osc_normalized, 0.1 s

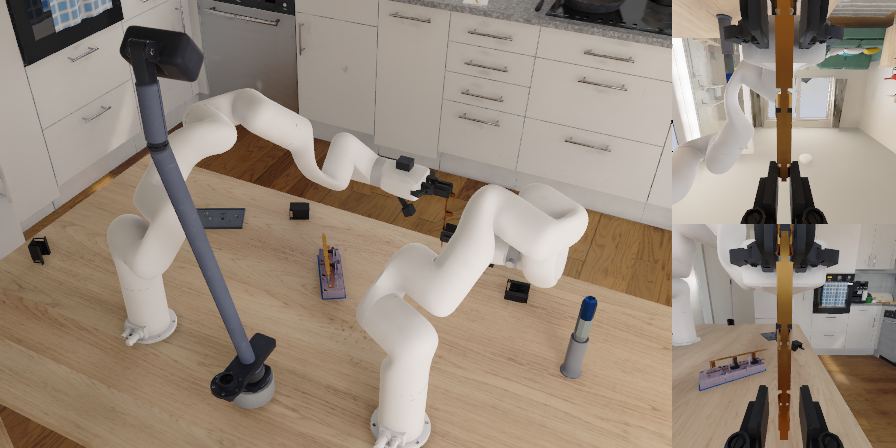R 571 -249 134, 0 100 0, 100 0 0, 26. L 571 -208 261, 0 -100 0, 100 0 0, 10. Camera -847 -647 1240, 71 37 -60, 46 -89 0

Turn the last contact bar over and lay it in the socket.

[0.003, -0.013, -0.001, 0.000, 0.000, 0.000, 0.41, 0.000, 0.000, 0.000, 0.000, 0.000, 0.000, 0.99]
